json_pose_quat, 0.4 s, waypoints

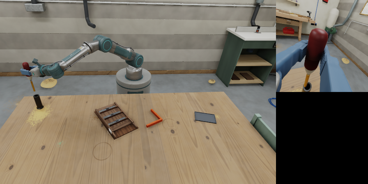R 368 -750 1084, -50 -85 -17, -86 51 -1, 32. Base. Camera 1518 -192 1654, -82 13 -56, 13 99 3
{"arm": {"position": [0.368, -0.750, 1.084], "rotation": [0.558, 0.376, -0.668, 0.319], "gripper": 0.032}, "base": [0.000, 0.000, 0.000]}

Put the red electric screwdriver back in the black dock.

{"arm": {"position": [0.369, -0.748, 1.085], "rotation": [0.557, 0.376, -0.668, 0.320], "gripper": 0.023}, "base": [0.000, -0.013, 0.000]}
